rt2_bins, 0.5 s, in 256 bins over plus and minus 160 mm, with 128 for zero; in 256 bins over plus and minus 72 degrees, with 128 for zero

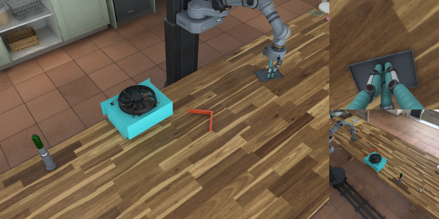R 667 51 16, 0 0 -100, 7 -100 0, 9. Base. Camera 1420 -1269 1205, -57 40 -72, 61 79 -4

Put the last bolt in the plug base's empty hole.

0 128 128 140 128 128 128 243 128 128 128
